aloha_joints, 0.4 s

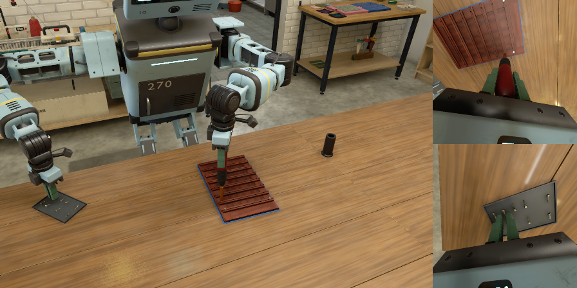R joints 41 95 -42 116 -99 62 -99, 340 -493 788, 0 0 -100, 82 57 0, 9. L joints 120 12 -88 75 -88 93 -56, 559 28 952, 0 0 -100, 87 -50 0, 30. Torso joints 399. Base. Camera 1350 -306 1604, -76 30 -57, 36 93 1
[2.087, 0.203, -1.540, 1.312, -1.542, 1.617, -0.983, 0.28, 0.707, 1.658, -0.733, 2.032, -1.726, 1.087, -1.722, 0.08, 0.399, 0.000, 0.000, 0.000]

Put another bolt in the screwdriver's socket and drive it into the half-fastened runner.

[2.080, 0.201, -1.544, 1.309, -1.547, 1.610, -0.985, 0.00, 0.708, 1.657, -0.732, 2.031, -1.726, 1.089, -1.723, 0.09, 0.399, 0.000, 0.000, 0.000]
